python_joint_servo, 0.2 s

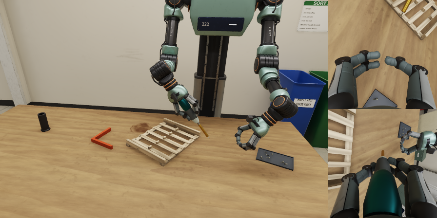R joints 9 4 94 41 -93 -73, 492 -117 194, 11 61 -79, 17 77 62, 21, tips 0 -20 145, 12 19 146, -12 17 146. L joints 21 -1 58 39 -80 8, 523 86 89, 1 -62 -78, -97 -21 15, 9, tips 0 13 130, 12 -12 130, -12 -12 130. Torso joints 864. Base. Camera 1306 -138 605, -90 -11 -43, -13 99 1
right.servo_j([0.153, 0.062, 1.634, 0.719, -1.627, -1.267])
right.gripper.move(0.021)
right.move_thumb(0.000, -0.020, 0.145)
right.move_index(0.012, 0.019, 0.146)
right.move_middle(-0.012, 0.017, 0.146)
left.servo_j([0.368, -0.010, 1.007, 0.675, -1.403, 0.142])
left.gripper.move(0.009)
left.move_thumb(0.000, 0.013, 0.130)
left.move_index(0.012, -0.012, 0.130)
left.move_middle(-0.012, -0.012, 0.130)
torso.move(0.864)
base.move(0.000, 0.000, 0.000)

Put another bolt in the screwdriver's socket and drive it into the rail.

right.servo_j([0.102, 0.144, 1.743, 0.678, -1.702, -1.283])
right.gripper.move(0.007)
right.move_thumb(0.000, 0.003, 0.134)
right.move_index(0.012, 0.000, 0.138)
right.move_middle(-0.012, 0.001, 0.140)
left.servo_j([0.337, 0.006, 1.056, 0.616, -1.401, -0.224])
left.move_middle(-0.012, -0.013, 0.130)
